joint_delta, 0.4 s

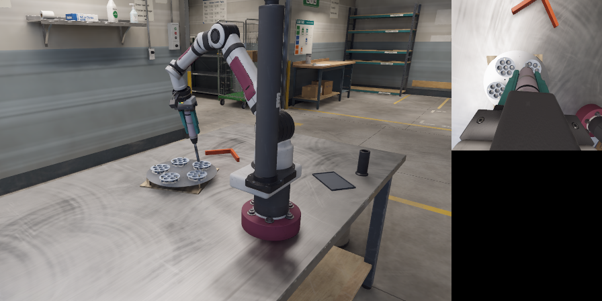R joints 8 35 84 -38 71 54, 449 -132 177, -1 -28 -96, -96 -28 9, 32. Camera -425 704 510, 61 -72 -33, -77 -64 -1

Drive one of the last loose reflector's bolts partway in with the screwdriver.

R443529483415542572468
